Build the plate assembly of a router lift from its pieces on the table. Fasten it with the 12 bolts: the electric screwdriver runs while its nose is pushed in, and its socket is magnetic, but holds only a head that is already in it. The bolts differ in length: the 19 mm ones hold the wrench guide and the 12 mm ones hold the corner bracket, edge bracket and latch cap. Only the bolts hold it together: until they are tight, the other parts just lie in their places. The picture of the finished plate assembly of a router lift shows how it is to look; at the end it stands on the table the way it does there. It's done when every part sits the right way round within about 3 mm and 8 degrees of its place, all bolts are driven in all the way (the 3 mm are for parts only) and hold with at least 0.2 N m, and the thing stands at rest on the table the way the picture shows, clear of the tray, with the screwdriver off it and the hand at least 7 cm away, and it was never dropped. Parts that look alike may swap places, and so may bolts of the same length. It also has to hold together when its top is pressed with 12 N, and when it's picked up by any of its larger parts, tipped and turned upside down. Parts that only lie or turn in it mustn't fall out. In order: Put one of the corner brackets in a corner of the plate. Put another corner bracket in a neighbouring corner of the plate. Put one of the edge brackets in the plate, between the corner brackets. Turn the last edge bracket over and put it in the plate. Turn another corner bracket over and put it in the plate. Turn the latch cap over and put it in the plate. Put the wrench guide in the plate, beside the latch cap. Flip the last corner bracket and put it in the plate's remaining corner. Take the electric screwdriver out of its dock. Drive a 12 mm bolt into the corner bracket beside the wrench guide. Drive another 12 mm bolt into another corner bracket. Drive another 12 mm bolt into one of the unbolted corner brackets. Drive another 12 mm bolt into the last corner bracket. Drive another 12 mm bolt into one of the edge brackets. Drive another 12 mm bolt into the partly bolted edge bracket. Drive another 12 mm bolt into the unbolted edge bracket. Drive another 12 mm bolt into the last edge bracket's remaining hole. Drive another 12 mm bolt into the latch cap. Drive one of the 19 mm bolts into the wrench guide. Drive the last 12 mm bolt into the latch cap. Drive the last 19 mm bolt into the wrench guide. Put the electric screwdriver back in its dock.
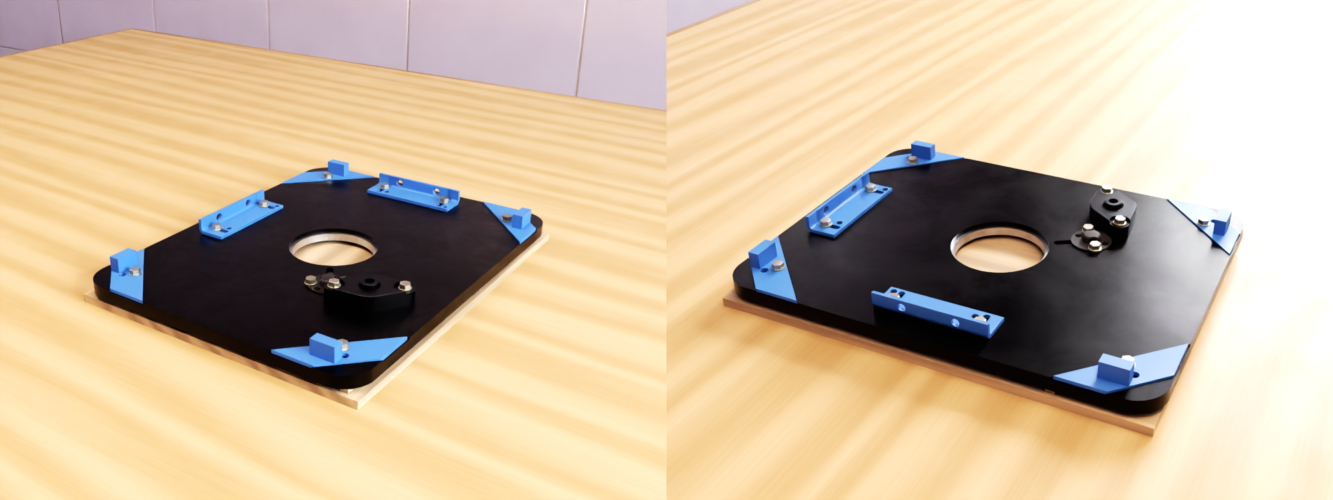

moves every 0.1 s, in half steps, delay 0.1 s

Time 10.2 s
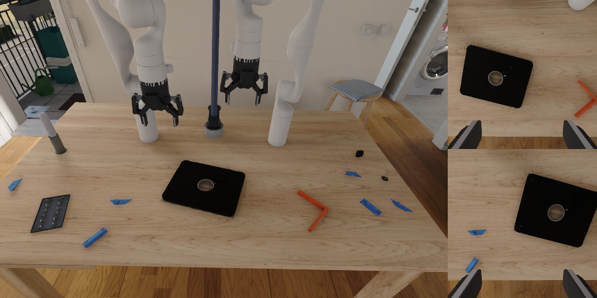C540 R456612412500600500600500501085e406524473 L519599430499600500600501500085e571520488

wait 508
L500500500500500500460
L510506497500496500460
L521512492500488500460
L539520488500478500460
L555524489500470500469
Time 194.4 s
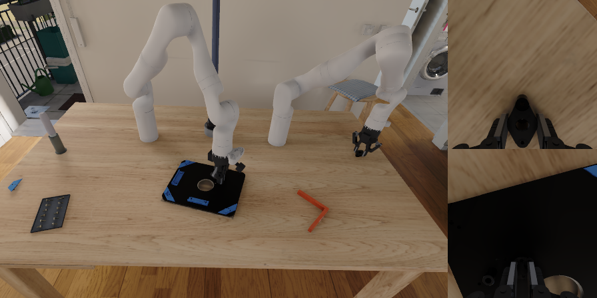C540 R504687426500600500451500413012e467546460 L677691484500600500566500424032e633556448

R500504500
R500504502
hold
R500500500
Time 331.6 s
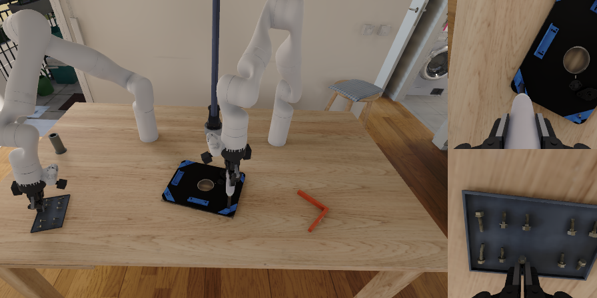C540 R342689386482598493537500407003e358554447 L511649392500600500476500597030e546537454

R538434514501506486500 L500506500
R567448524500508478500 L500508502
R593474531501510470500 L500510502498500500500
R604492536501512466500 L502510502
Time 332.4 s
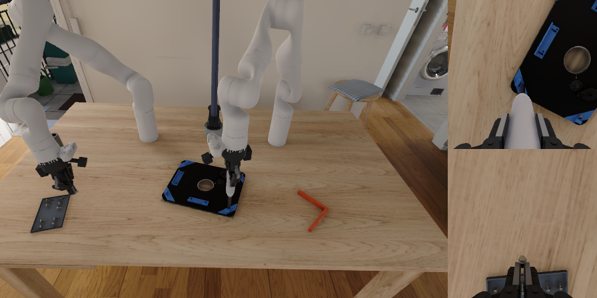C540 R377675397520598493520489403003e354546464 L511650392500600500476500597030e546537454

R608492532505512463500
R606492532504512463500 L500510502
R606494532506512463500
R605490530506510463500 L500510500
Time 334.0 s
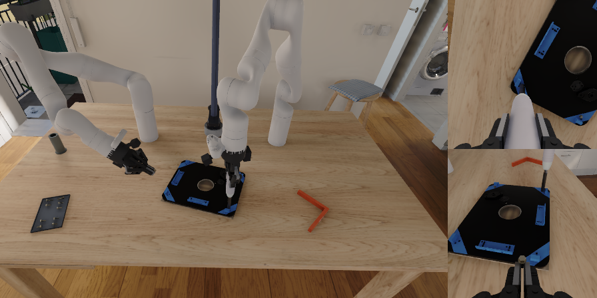C540 R439668416578562493492500400003e330570464 L511651392500600500476500597030e546537454

hold
hold
hold
L500512500
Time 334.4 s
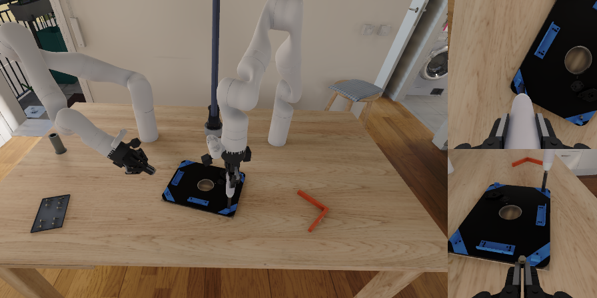C540 R439668417578562493492500400003e330570464 L511651392500600501476500597030e545537454

hold
hold
hold
hold
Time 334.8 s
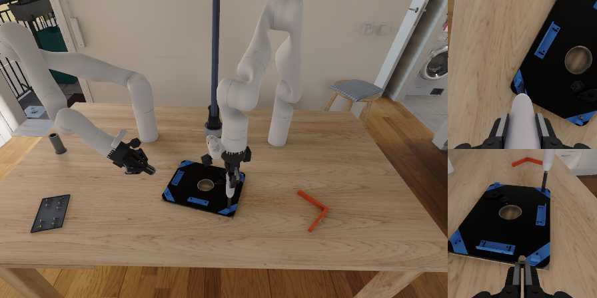C540 R439668417578562493492500400003e330570464 L511652392500600501476500597030e545537453

L500512500
hold
L502512500
hold
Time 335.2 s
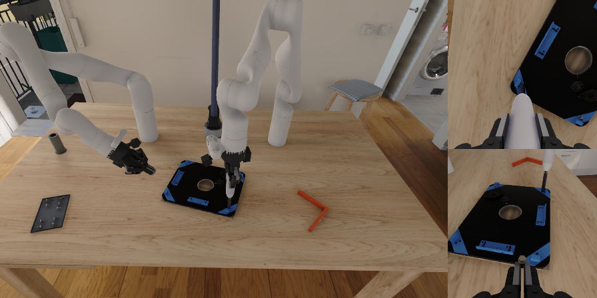C540 R439668417578562493492500400003e330570464 L511652392500600501476500597030e545537453

hold
hold
L500508502
L500500502
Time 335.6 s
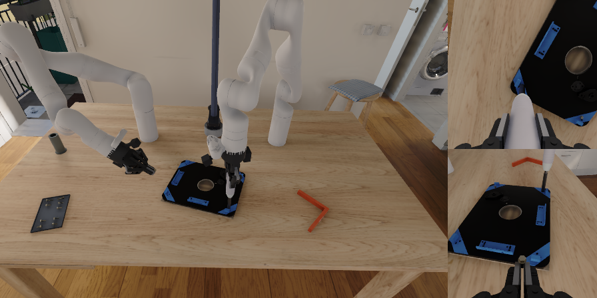C540 R439668417578562493492500400003e330570464 L511652392500600500476500597030e546537454

L500488502
L500476500
L500462500
L500450498
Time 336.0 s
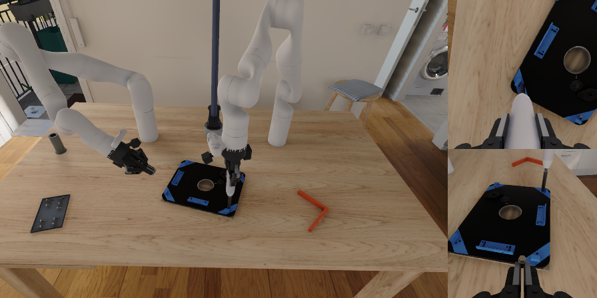C540 R439668417578562494492500400003e330570464 L511649392500600500476500597030e546536455

L500454500
L498462498
L498474498
L500490500
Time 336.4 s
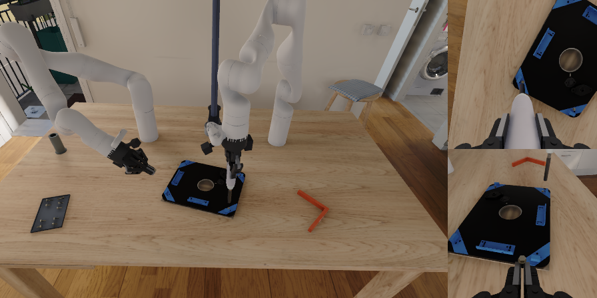C540 R439668417578562494492500400003e330570464 L511640392500600500476500597030e548534457

hold
hold
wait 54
L498498500
L488494505500502502500
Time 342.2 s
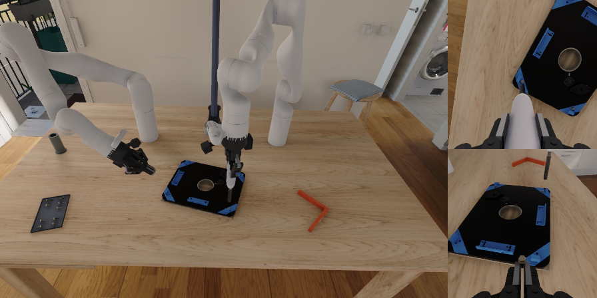C540 R439668417578562494492500400003e330570464 L511639392500600500476500597030e548534457

L475488510500504504500
L452480521499506506500
L430474529499510508500
L413470537499512510500e482496520
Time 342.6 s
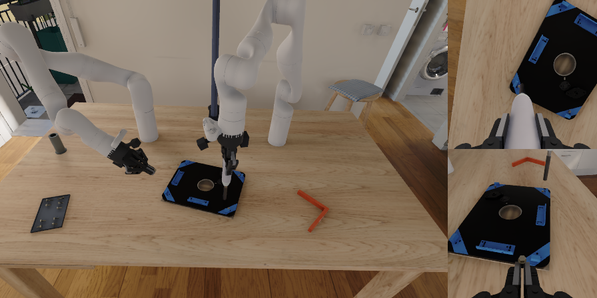C540 R439668417578562494492500400003e330570464 L506637394497600500478500598030e547534458

L411466539499512512500
L409464537499512512500
L411464535499514512500
L407468535499514514500
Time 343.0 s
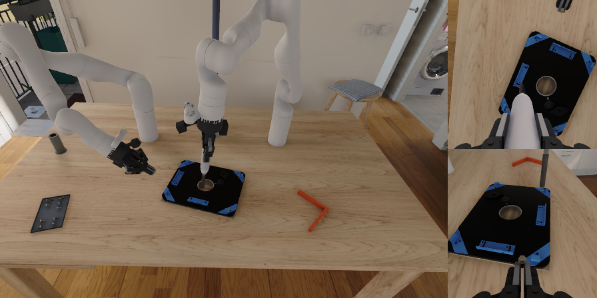C540 R439668417578562494492500400003e330570464 L488631402490599500487499599030e544533462

L409468535499512514500
L407468537499512512500
L409466539499512512500
L419478536501512512500
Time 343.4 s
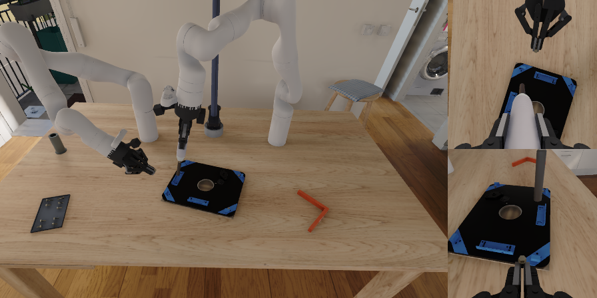C540 R439668417578562494492500400003e330570464 L468624410481598500497499600030e540534463

L430490527501510510500
L451504517
L473512511
L492514501498500502500
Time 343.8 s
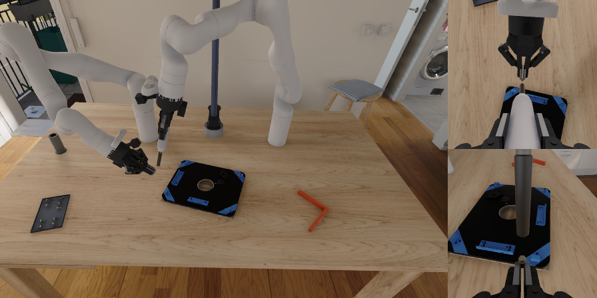C540 R439668417578562494492500400003e330570464 L453621416475597503504498600030e535537463

L498510498
L498504498
hold
L500500500
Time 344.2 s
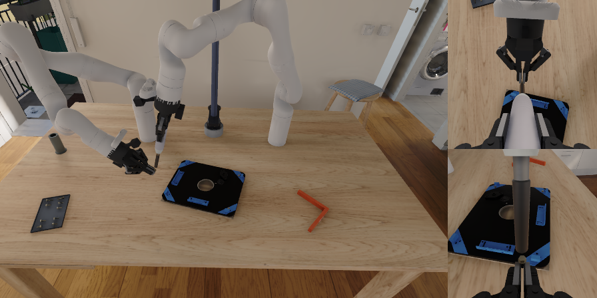C540 R439668417578562493492500400003e330570464 L452624416474597502504499600030e534537463

hold
hold
hold
hold
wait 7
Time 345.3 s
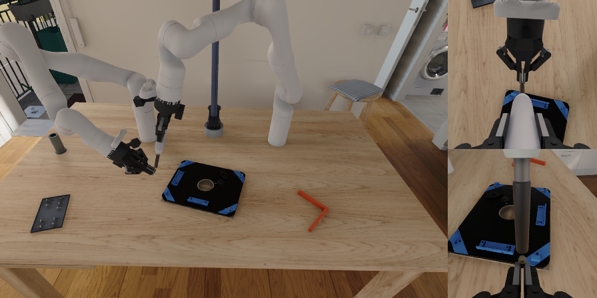C540 R439668417578562494492500400003e330570464 L452624416474597502504499600030e534537463

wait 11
L500500500
L498504500
L498508500
L498510500
R500498500 L498508500
L496506500
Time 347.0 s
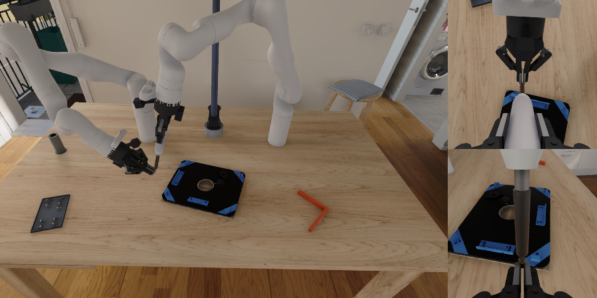C540 R439668417578562494492500400003e330570464 L452626416474597502504499600030e534537462

L498504500
L498504502
hold
L500502500
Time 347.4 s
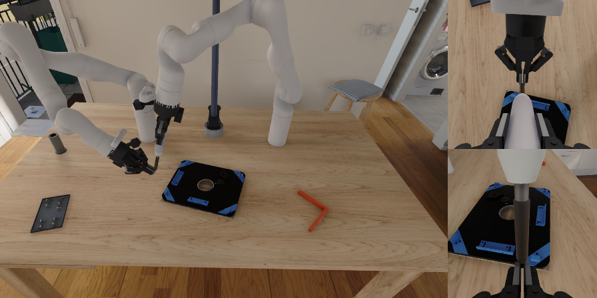C540 R439668417578562493492500400003e330569465 L451627416474597502504499600030e534538462

hold
L500502500
L500502500
L498502500
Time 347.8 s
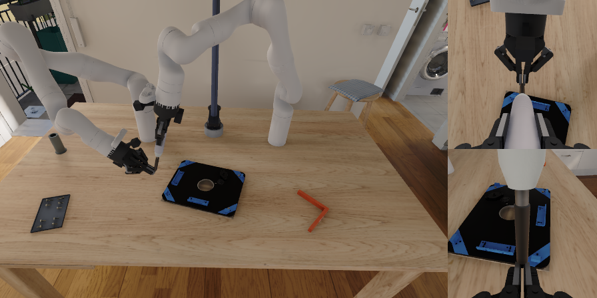C540 R439668417578562494492500400003e330570465 L451628416474597502504499600030e534538462

hold
hold
hold
hold
hold
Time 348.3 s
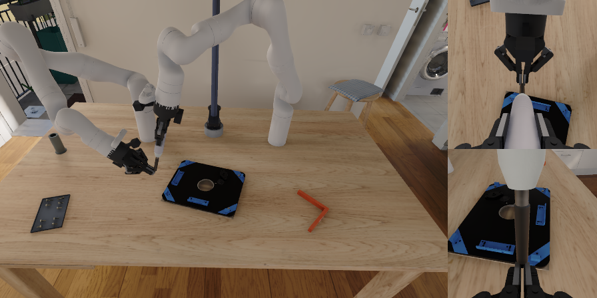C540 R439668417578562494492500400003e331569464 L451628416474597502504499600030e533538462

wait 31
R502500500500500500514
R502500500500500500507
hold
hold
R498500500
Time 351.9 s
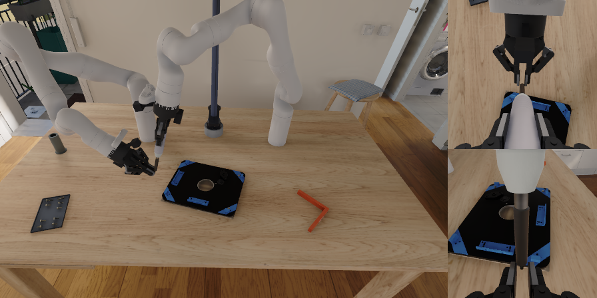C540 R439668417578562494492500400012e331569464 L451629416474597502504499600030e533538462

R488494499 L504486500
R476484498 L508474499500500500500
R455472496504504502500 L518478520500500496500e504486524
R437464494510510503500 L525498550499500488500
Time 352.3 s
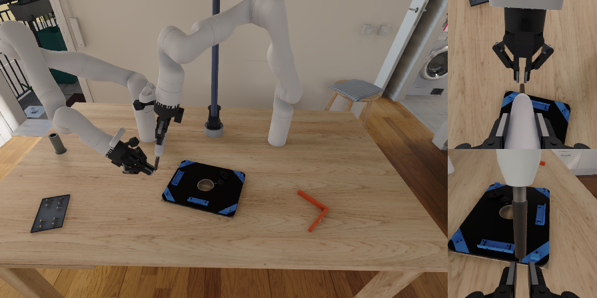C540 R437667417578562493492500400013e330568467 L451626416474597502504499600030e534537462

R437476488519516506500 L530520580498500484500
R450494483525522508500 L533528587498500480500
R462506482529524509500 L535532591498500480500
R460510482529524509500 L531532595500502480500
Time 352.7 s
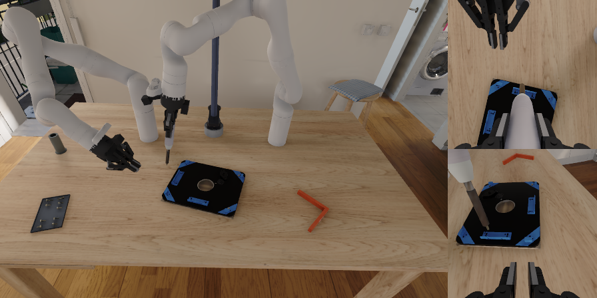C540 R425662414575566492481511402013e334559474 L457629430484599501503500600030e534533471

R462510482527524509500 L529536590498500482500
R464510481527526509500 L527542576498500482500
R468508481527526511500 L519546550499500488500
R464510483525528512497 L508546521
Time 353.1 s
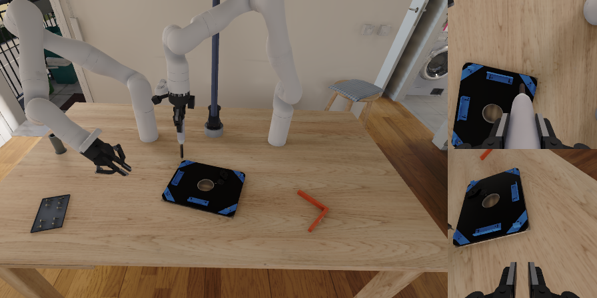C540 R417664410569572493462528412013e341553471 L464637448498600500503500600030e533531480

R464510485525528512500 L502538504502500498500
R462508484525528512500 L500524500
R464506481523528510500 L498512498
R460506480521530510500 L500508498
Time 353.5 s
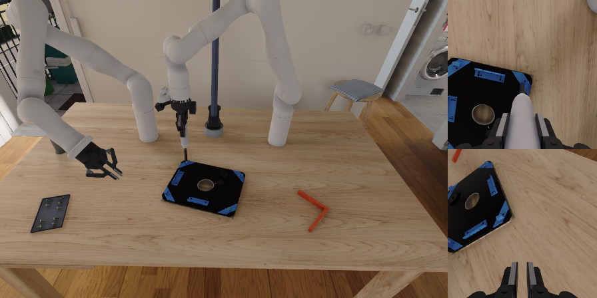C540 R409666407562578494443540428010e349548467 L465645451500600500503500600030e530533480

R462508482523530510500 L500506500
R462508480521530512500
R462510482521530512500 L500500502
R464508483521530512500
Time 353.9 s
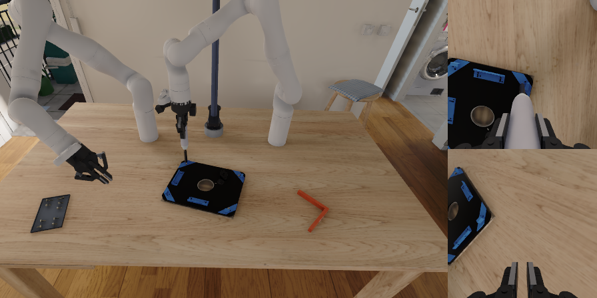C540 R401668403555583494426545450010e355545464 L465647451500600500503500600030e530533479

R464506481519530512500
R464506481517532512500
R464510481517532510500
R466510481517532510500
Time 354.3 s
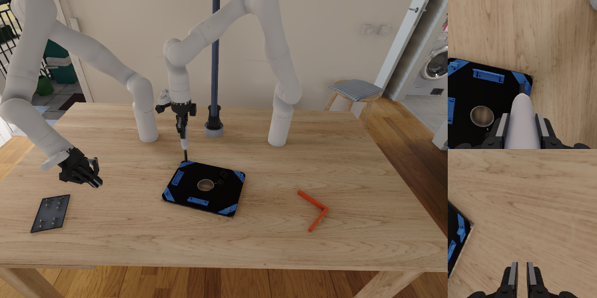C540 R393669399547588495414544475010e361543460 L465647451500600500504500600030e530533479

R464510481517532512500
R466510481517534512500
R464508481515534513500
R464508481513534511500
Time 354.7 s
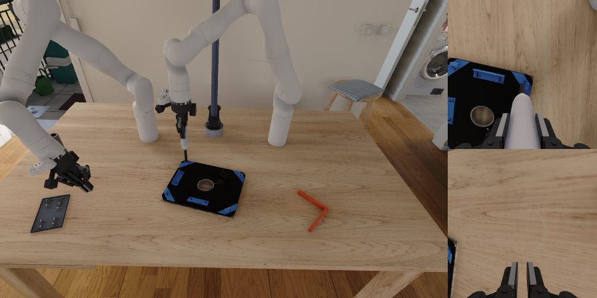C540 R385671395539592496408539502010e366543455 L465647451500600500504500600030e530533479

R462506482513534511500
R462506482513534513500
R466506481513534513500
R466508481511534513500
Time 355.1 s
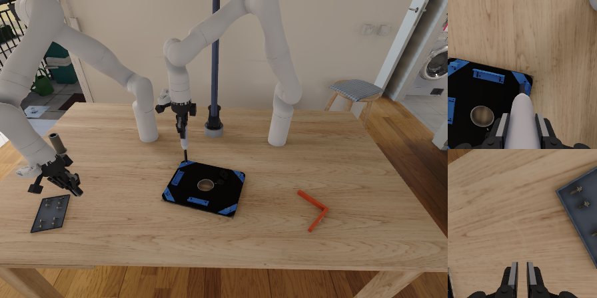C540 R377673392531595497409531528010e370543450 L465647451500600500503500600030e530533479

R462510482509534511500
R462508482509536511500
R462506482509536513500
R464506481507536513500
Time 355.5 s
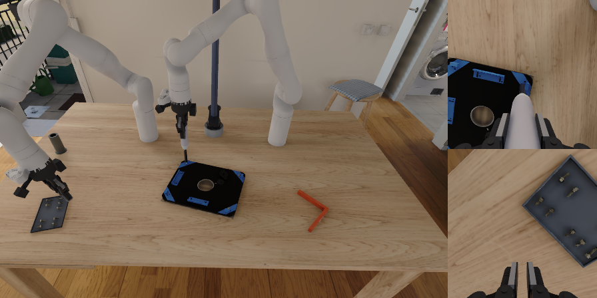C540 R370674388523597497418521553010e374545445 L465647451500600500503500600030e530533479

R462506482507536513500
R462508482507536511500
R466508479505534512500
R462508480505536514500
